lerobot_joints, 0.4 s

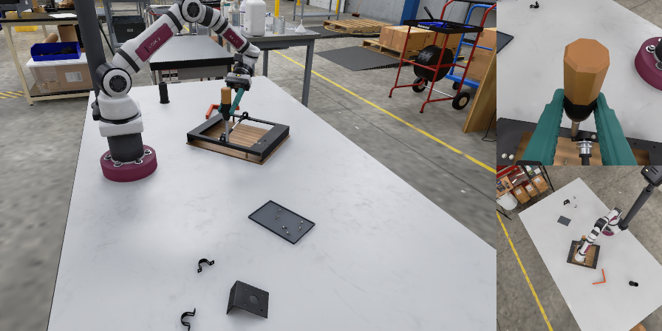R joints -17 50 80 -68 124 -66, 327 -5 165, -55 -61 -57, -74 67 0, 30. Camera 53 -998 575, 29 81 -52, 94 -33 1
{"j1.pos": -17.2, "j2.pos": 49.8, "j3.pos": 80.2, "j4.pos": -68.5, "j5.pos": 124.2, "j6.pos": -66.4, "grip.pos": 38}

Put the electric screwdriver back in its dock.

{"j1.pos": -17.1, "j2.pos": 50.1, "j3.pos": 79.7, "j4.pos": -68.6, "j5.pos": 124.4, "j6.pos": -66.6, "grip.pos": 0}
